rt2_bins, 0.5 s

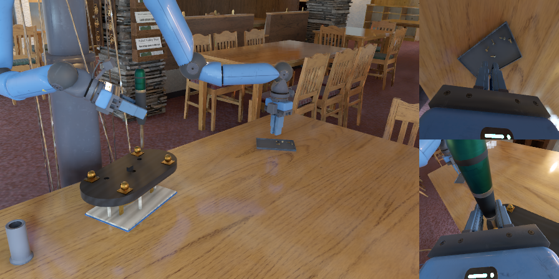R 358 46 233, 38 81 -46, 91 -42 1, 30. L 357 603 60, 1 -1 -100, 100 7 1, 10. Base. Camera 1291 -403 573, -74 55 -38, 58 81 3

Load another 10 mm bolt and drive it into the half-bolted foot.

0 129 128 121 128 128 128 255 128 129 130 127 128 251 228 128 128 128
